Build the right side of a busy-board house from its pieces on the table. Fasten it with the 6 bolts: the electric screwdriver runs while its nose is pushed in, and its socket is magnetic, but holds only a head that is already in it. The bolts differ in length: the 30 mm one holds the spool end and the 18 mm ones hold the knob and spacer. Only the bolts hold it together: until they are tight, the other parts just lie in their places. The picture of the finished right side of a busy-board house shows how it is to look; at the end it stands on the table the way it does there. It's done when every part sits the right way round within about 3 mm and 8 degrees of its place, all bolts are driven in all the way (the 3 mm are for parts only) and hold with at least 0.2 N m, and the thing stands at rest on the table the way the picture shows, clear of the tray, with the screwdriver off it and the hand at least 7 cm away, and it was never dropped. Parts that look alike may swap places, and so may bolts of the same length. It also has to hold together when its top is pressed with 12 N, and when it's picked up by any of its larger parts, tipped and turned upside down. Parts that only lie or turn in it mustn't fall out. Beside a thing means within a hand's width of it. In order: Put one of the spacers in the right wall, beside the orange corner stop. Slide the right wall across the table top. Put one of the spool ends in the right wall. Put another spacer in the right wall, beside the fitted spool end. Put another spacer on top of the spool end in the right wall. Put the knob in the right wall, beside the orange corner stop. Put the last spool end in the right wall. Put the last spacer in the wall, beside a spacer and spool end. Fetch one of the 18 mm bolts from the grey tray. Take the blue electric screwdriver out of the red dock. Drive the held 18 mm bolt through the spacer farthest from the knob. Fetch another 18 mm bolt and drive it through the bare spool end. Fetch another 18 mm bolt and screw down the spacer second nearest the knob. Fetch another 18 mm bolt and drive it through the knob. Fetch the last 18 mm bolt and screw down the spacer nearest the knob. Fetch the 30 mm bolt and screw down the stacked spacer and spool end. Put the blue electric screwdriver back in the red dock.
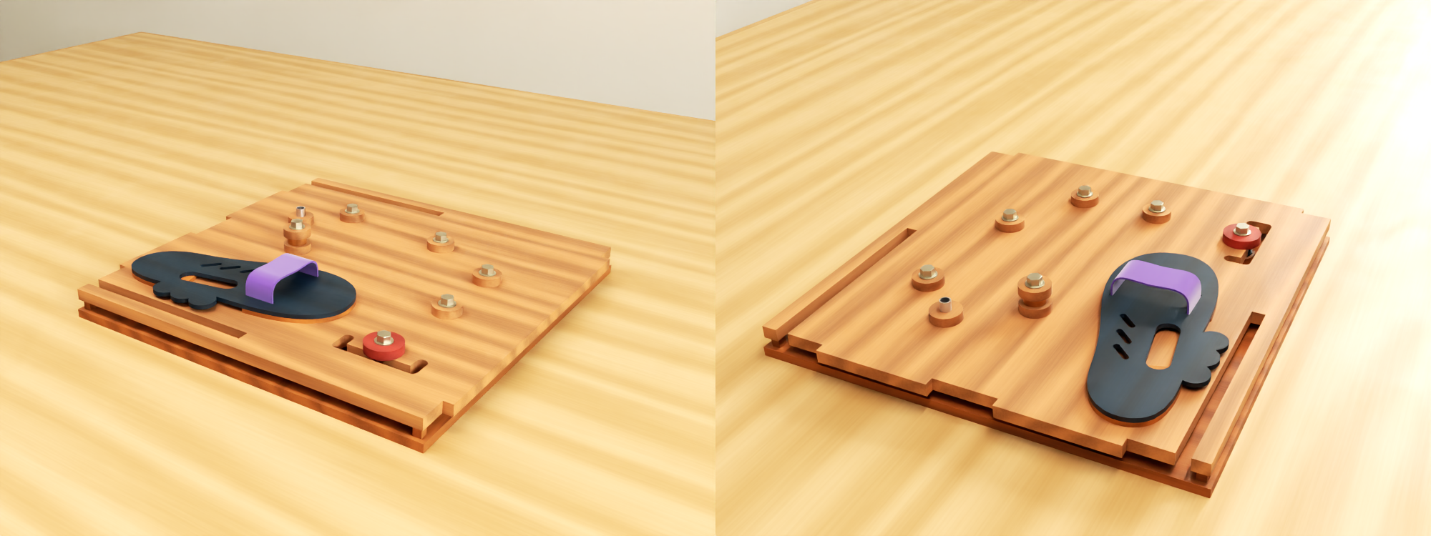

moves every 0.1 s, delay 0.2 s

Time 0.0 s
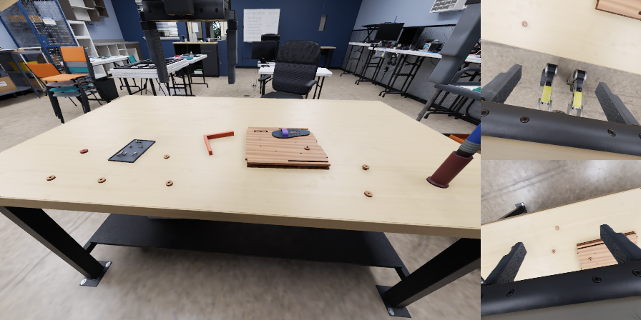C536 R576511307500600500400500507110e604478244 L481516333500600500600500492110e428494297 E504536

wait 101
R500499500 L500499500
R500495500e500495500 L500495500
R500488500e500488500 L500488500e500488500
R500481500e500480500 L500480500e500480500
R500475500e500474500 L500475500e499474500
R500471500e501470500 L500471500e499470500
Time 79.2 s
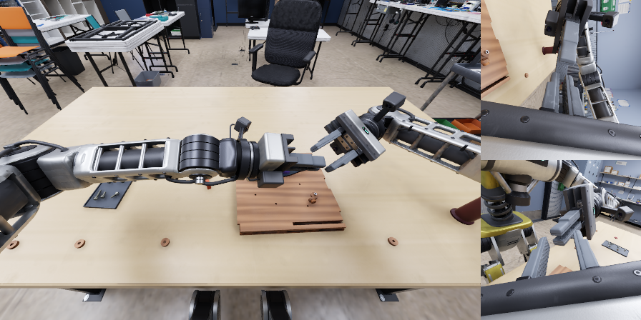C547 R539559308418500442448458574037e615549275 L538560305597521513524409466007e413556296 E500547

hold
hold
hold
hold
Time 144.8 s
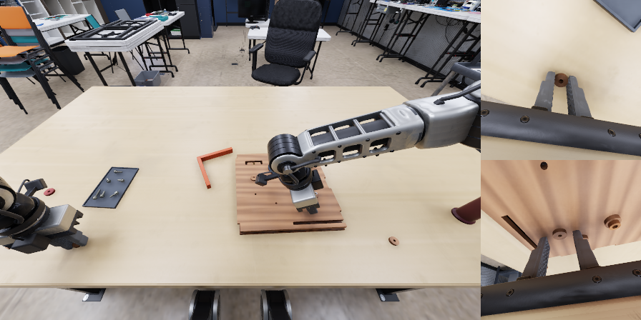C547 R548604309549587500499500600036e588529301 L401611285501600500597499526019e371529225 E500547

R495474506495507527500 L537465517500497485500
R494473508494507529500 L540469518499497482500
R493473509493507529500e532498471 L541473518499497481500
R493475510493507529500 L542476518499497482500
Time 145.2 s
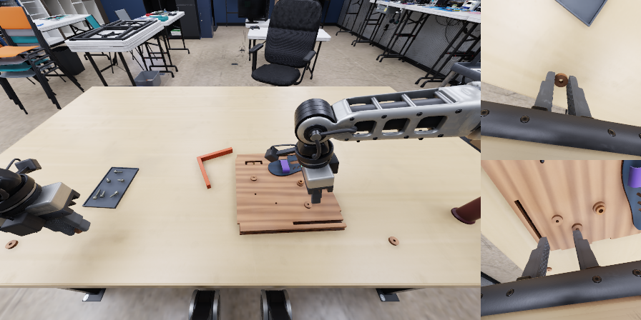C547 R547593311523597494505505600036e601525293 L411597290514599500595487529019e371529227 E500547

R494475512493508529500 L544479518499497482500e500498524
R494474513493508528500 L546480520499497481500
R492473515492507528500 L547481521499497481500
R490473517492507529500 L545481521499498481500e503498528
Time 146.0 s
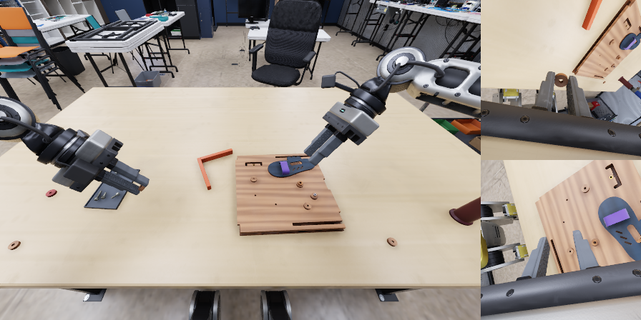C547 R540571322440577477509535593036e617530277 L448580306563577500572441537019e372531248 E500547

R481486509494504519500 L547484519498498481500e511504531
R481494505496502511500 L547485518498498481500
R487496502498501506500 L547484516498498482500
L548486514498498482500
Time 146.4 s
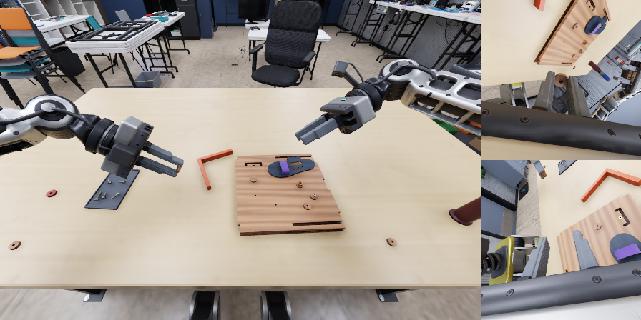C547 R533563328416548475502548588036e615536279 L468573315582558499553426542019e376532261 E500547

L548485514498498481500e519518528
L547486513497499481500
L547489513497499481500
L548492513498499482500
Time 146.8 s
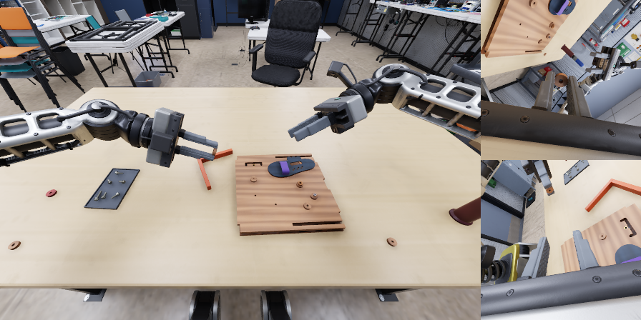C547 R530562328413543475500550587036e614537280 L489566321594534500530416546019e383538274 E500547

L548493510498499484500
L547493506498499486500e533530520
L539495503499499491500
L528498502500499496500
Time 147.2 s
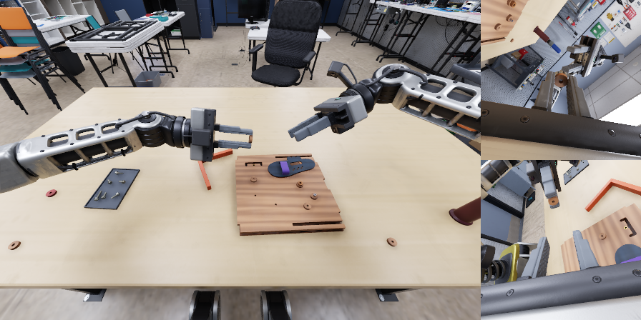C547 R530562328413543475500550587036e614537280 L509562327600509500508413549019e396552285 E500547

L514499501500500498500
hold
L500501500500500500500
L500500500
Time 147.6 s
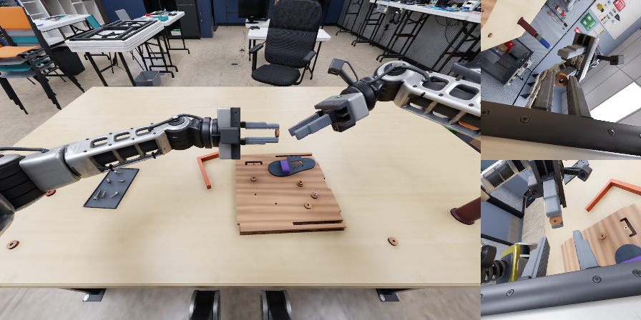C547 R530560328413543475500549587036e614537280 L522559328600500501499414550019e405557290 E500547

hold
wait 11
R498500499
R489500497
R480501496
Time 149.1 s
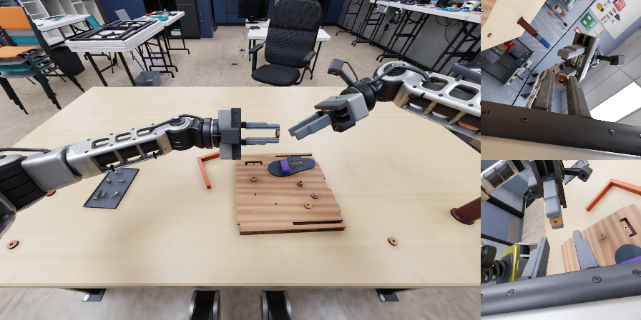C547 R530561328413543475500550587036e614537280 L522559328600500501499414550019e405557290 E500547

R480501497
R486500498
R493499500
hold
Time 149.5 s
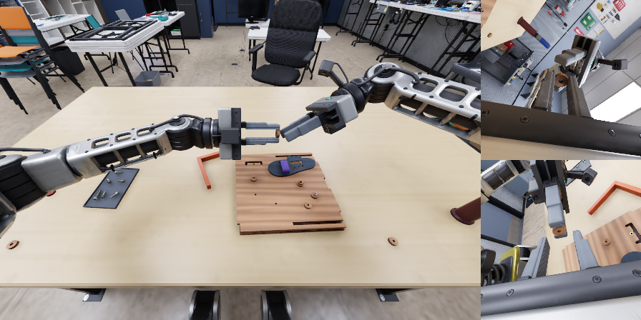C547 R524561327413543475500549587036e613538282 L522559328600500501499414550019e405557290 E500547

R500500500
hold
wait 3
R500500500500500500476
hold
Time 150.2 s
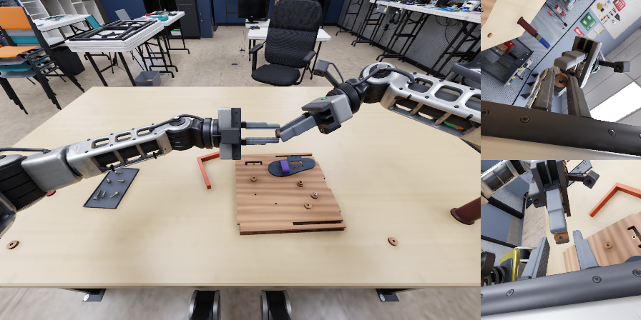C547 R522561327413543475500550587036e612538282 L522559328600500501499414550019e405557290 E500547

hold
hold
hold
R500500500500500500492
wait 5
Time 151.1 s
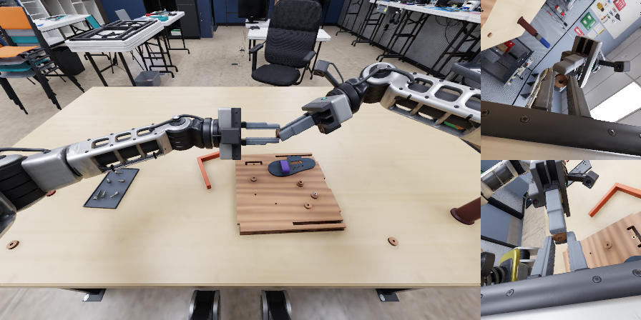C547 R522561327413543475500549587019e612538282 L522559328600500500500414550019e405557290 E500547

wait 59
L500500500500500500517
hold
hold
hold
hold
hold
hold
hold
L499500500
R508501500500499497500e502493499 L490500501
R518503500499499493500 L478499502500500501500
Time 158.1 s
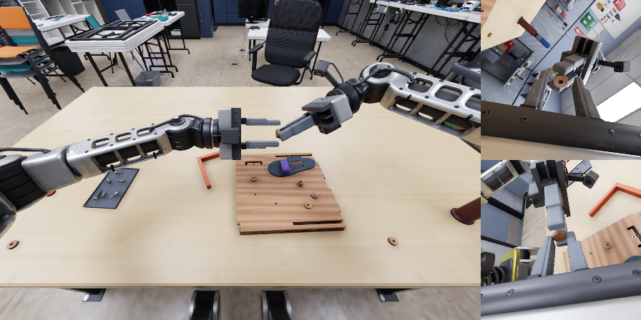C547 R522561327413543475500550587019e612538282 L522559328600500500500414550036e405557290 E500547

R524508499498498484500 L464500502499500504500
R525514498496496475500 L453502500498500507500e468477481
R522520498496496469500 L446507499496500511500
R520523499497497467500 L444510499495500515500
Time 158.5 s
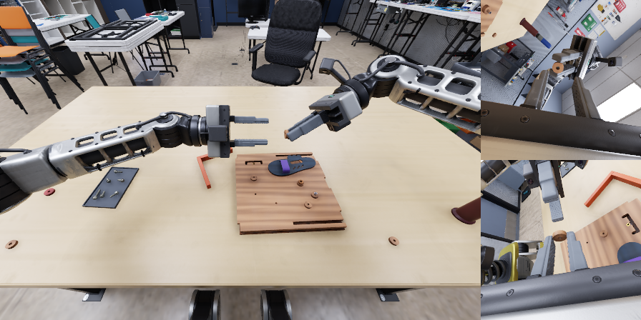C547 R528562327419553473504551586019e613533282 L513559328600502501502414551036e399554287 E500547

R518526498498498467500 L444511499494499517500
R517526498499498467500 L443510498494499518500
R515526499500498467500 L443510498494499518500e480474475
R512525500501499467500 L443511498494498518505
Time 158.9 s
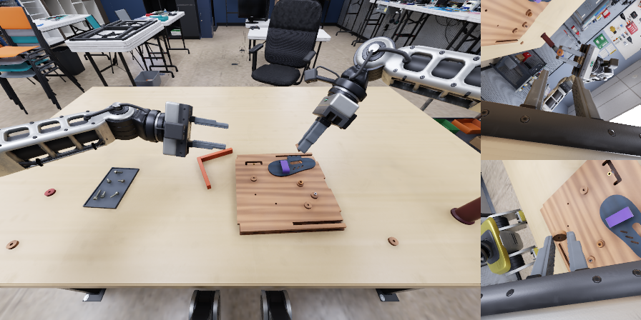C547 R537572326452581467524548584019e608526288 L489563328598522501517419557036e385542277 E500547

R510526501502499467500 L443512498495498518500
R508525502503499467500 L442513497495498518500
R508523502505499468500 L442512499495497517500
R508520502506499470500 L442512500495497518500
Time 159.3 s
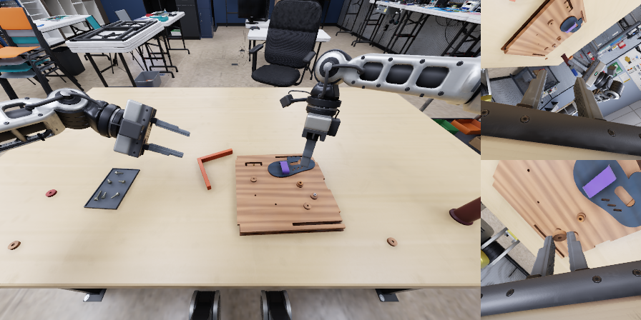C547 R542584326497594467542531585019e597522296 L465568327589546501535431564041e378534266 E500547

R506517502505499477500 L442512500495497518500
R504515502503500484500 L443512500495496518500
R502510500502500492500 L442512501496496518500
R501504500 L440513501497496518500
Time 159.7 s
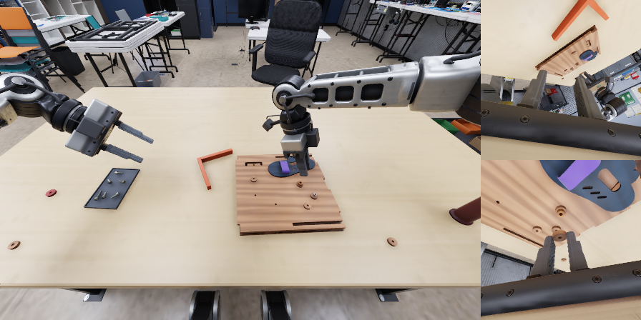C547 R546593327537589474549505587019e583522303 L440573326574567500548447570041e375531258 E500547

L440515500497496518500e498495493
L442517498497495518500
L442517499497495518500
L441516500497495518500
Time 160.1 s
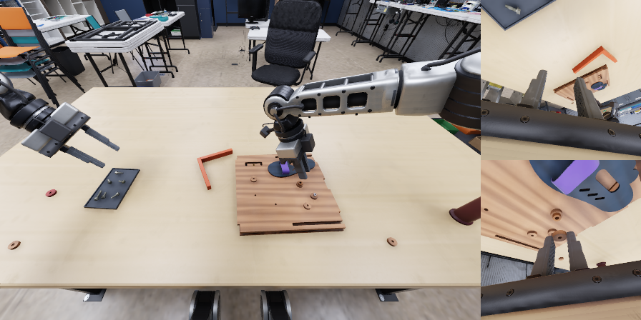C547 R546596327543587476549500587019e580523304 L415579326555583500554464576041e373530254 E500547

L441516500498495518500
L441518500498495518500
L443520500499494518500
L445521500499495517500
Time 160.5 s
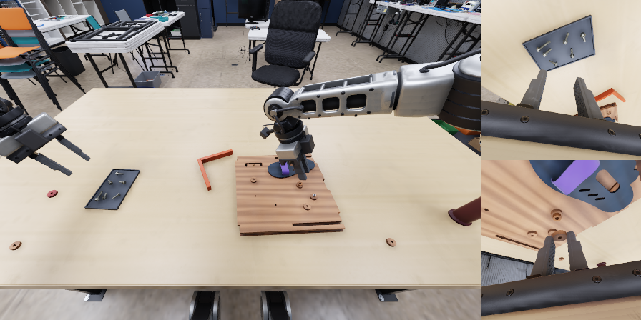C547 R546596327543587476549500587019e580523304 L390586325532595500555481581041e373530253 E500547

L448523499500495516500
L452524499500496513500
L464523498500498509500
L479520499e502501505
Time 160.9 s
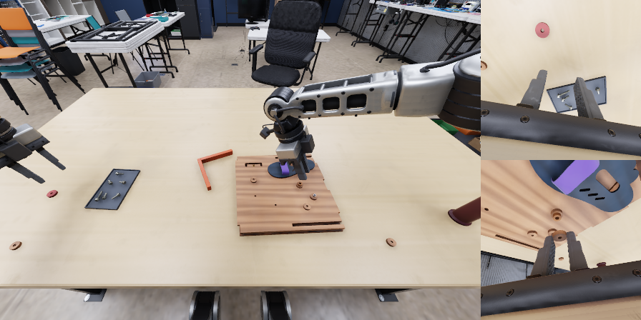C547 R546596327543587476549500587019e580523304 L367595325509600500551496586041e373531254 E500547

L491513500
hold
L500501500
hold
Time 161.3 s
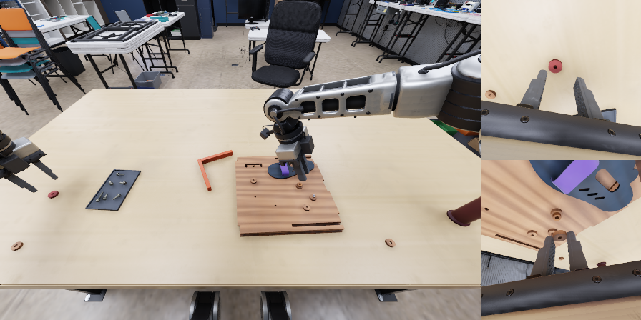C547 R546597327543587476549500587019e580524304 L356604324501600500550500587041e374534256 E500547

hold
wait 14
R501504499 L500504499
R502511498 L498512496
R502516498 L497519494
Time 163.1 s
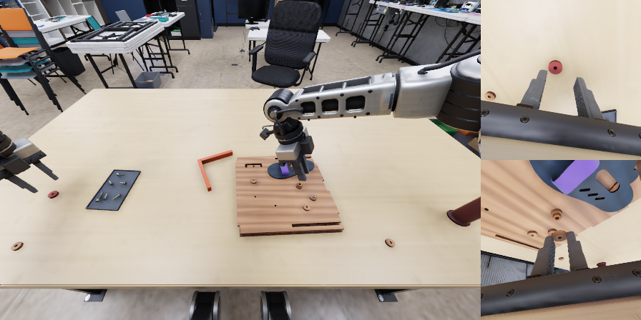C547 R546597327543587476549500587019e580524304 L356605324501600500550500587041e374534256 E500547

R502517499 L497522495
R501514500 L497520497
R500510500 L499515499
R499506500 L500509499
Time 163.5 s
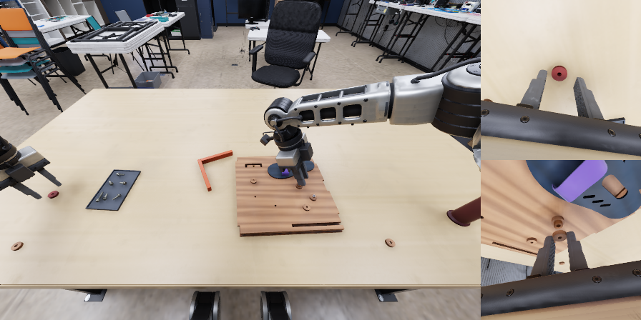C547 R547603326543587476549500587019e580527305 L355611322501600500550500587041e374535256 E500547

hold
hold
R500500500500500499517 L500501500500499500478
hold
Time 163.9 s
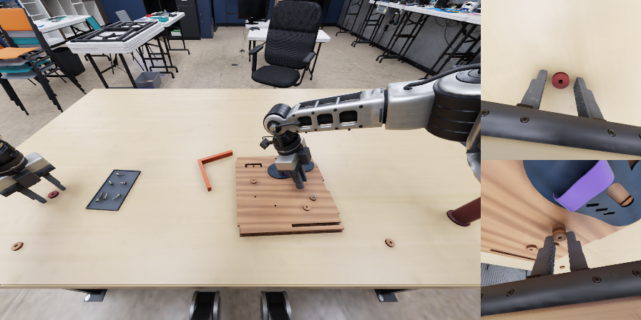C547 R547606326543587476549500587019e579529305 L355616322501600500550499587041e374536257 E500547

L500501500500500500500
hold
hold
hold
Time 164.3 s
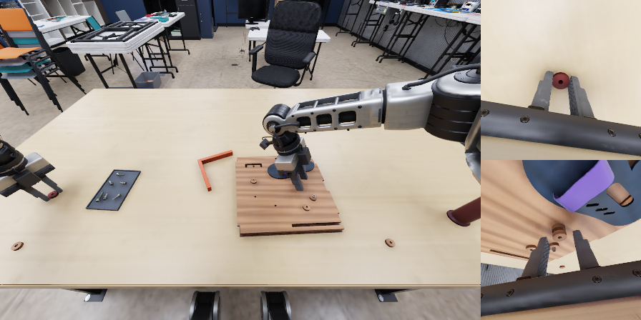C547 R547606326544587476549499587036e579529305 L354616322500600500549500587024e374536257 E500547

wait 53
R500497501500500501500 L501498500
R499487501 L502488500500500499500
R495476502500502504500 L507476501500500496500
R484465504502506512500 L522466505500500488500
R473459506504509520500 L538464510500500480500
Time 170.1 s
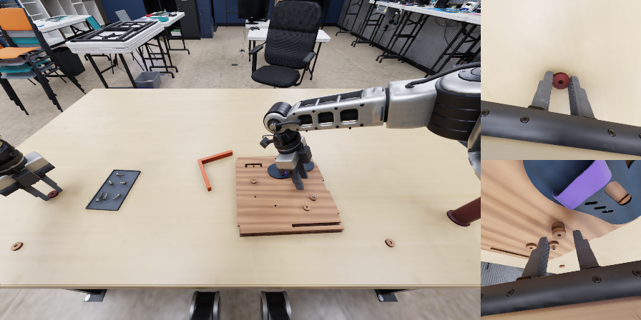C547 R547604326543587476549500587036e580527305 L355614322501600500550500587024e374536256 E500547

R464458508504511525500 L548467514500500473500
R459460510504513528505 L552472517500500470500
R455465513503514529500 L555476517500500469500
R452469516503513529500 L557479517500500469500
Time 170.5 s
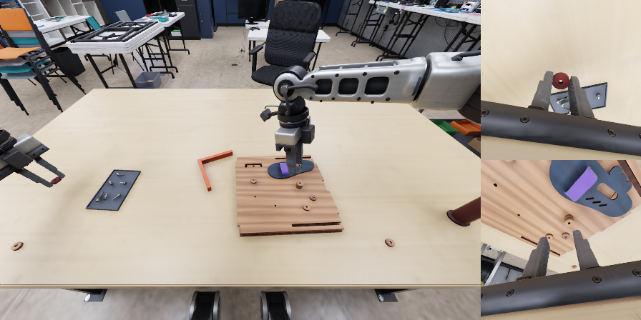C547 R536588329516596477558510581036e586521302 L369599326527596501548486587024e374534257 E500547

R449470515502513529500e503504499 L557480515500500468500
R447469514501513530500 L557479515500500468500
R446471515500513530500 L557479514500500469500e509511515
R445475518500513530500 L557479514500500469500
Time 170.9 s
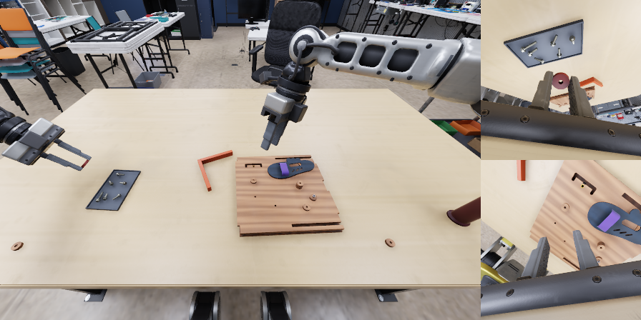C547 R516573335471594482563533570036e589522300 L393590333567574501537466587024e378537264 E500547

R442479517500512530500 L556479513500500469500
R442483515499512530500 L555478512500500468500
R442488511498511529500 L554477512500500468500
R446493508498509525500 L552478511500500469500e513522511
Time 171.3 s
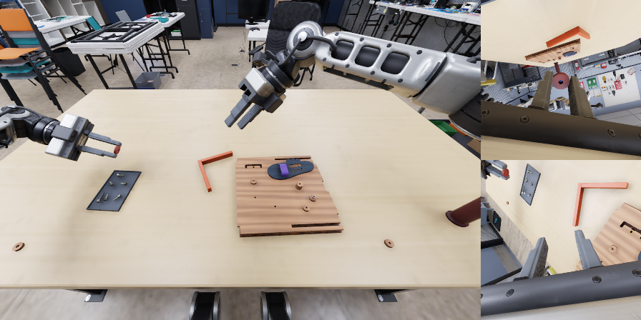C547 R493562341431572491555560559041e587529302 L417582339593537500518454587024e382544270 E500547

R458499505499505516500 L551477510500500469500
R473503503500503508500 L551476509500499469500
R487503501 L549476507500499472500
L544478506500500477500
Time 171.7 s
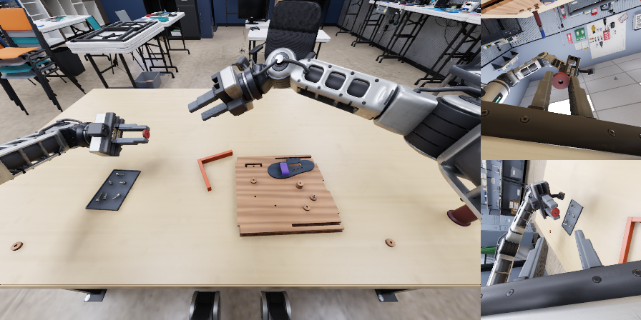C547 R471557345411545499538578551041e579539304 L440571343600492500496450587024e388553275 E500547

L533482504500500485500
R500501499 L522489501500500493500e506503504
L510495499
L503498500
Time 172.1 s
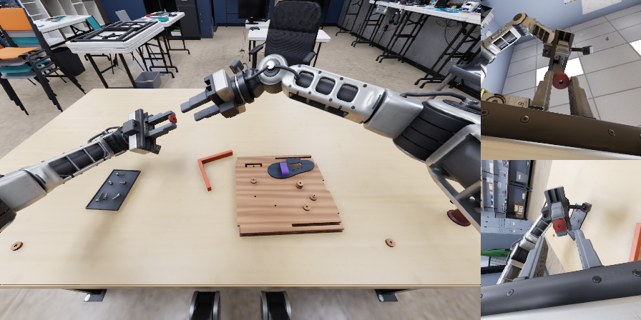C547 R468558345409542500536578550041e577541305 L458561346591459501479455587024e395562278 E500547

hold
hold
hold
hold
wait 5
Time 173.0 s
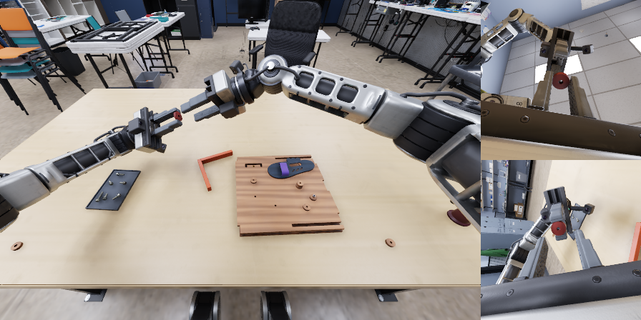C547 R468558345409542500537578550041e577541305 L461560346591458501478455587024e395561279 E500547

hold
R499500500
R491503501
R481507502
R479508502
R484506501
R492504501
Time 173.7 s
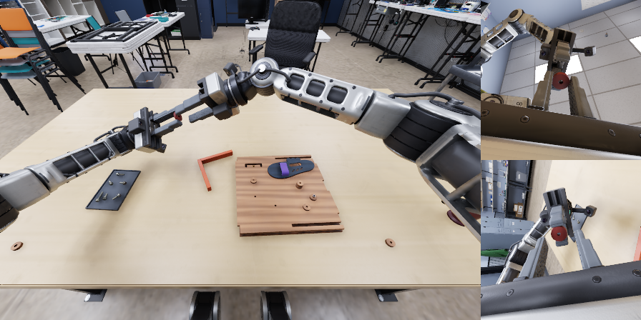C547 R463560346409542500536578550041e573541306 L461560346591458501478455587024e395561279 E500547

hold
R500500500
hold
hold
hold
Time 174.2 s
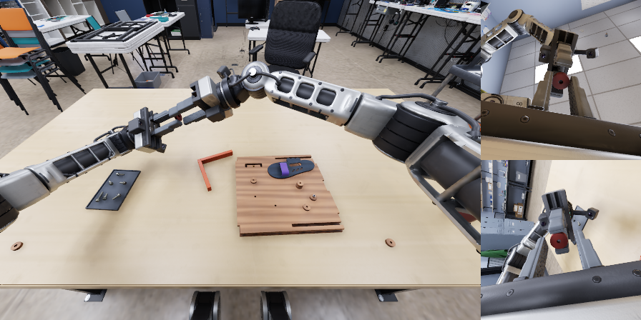C547 R460561346409542500536578550041e569542306 L461560346591458501478455587024e395561279 E500547

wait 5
R499499500
R499498500
R499497500500500500476
hold
hold
hold
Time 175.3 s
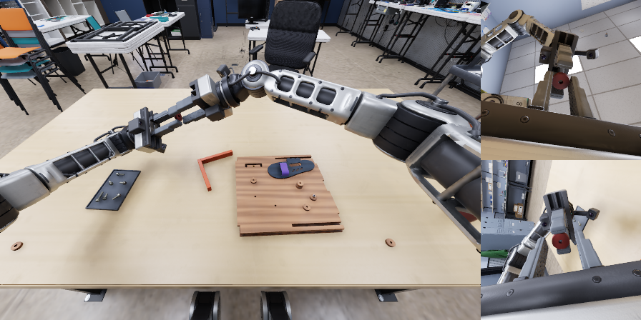C547 R459561346409542500537578550041e569542306 L461560346591458501478455587024e395561279 E500547

hold
R500500500500500500492
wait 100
L500500500500500500517
hold
hold
hold
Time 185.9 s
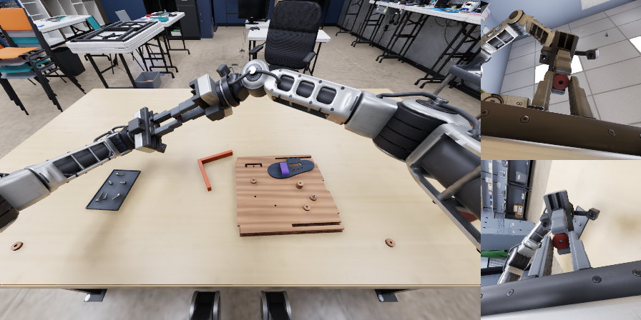C547 R459561346409542500537578550024e569541306 L461560346591458501478455587035e395561279 E500547

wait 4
R502499500 L498501500
R510496500500500499500 L490506498
R521494500500500496500 L479512496500500503500
R535501501499500487500 L467518492500500511500
